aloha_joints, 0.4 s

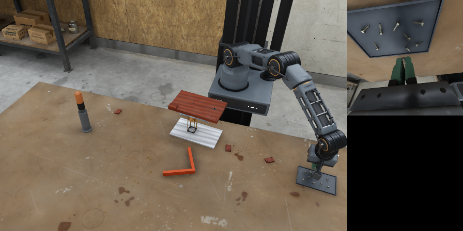R joints -43 64 57 12 71 38, 451 412 45, -27 0 -96, 1 -100 0, 6. Torso joints 460. Base. Camera 1387 123 979, -72 -24 -65, -32 95 0
[-0.749, 1.120, 0.992, 0.201, 1.242, 0.658, 0.06, 0.460, 0.000, 0.000, 0.000]

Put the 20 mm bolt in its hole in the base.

[-0.722, 0.888, 1.432, 0.216, 1.046, 0.603, 0.00, 0.460, 0.000, 0.000, 0.000]
